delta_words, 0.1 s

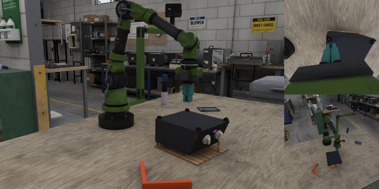R 180 211 958, 0 100 1, 83 0 -56, 6. Camera 378, 0 20 98, 100 0 0

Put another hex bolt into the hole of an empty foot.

R left 23 near 46 cw 4 close 1
